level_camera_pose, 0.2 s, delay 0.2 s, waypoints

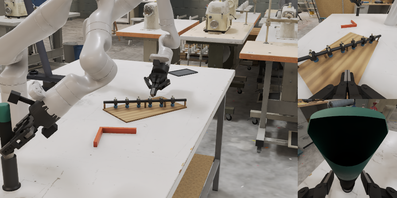R -355 439 952, -75 64 -16, -21 0 98, 62. L 29 522 1701, -24 59 -77, -95 0 30, 0. Camera 1326, 0 31 95, 100 -1 0
R411610488425564484479500598062 L507631675476559423405500530000

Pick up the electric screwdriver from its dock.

R411610488425564485480500598022 L507630675
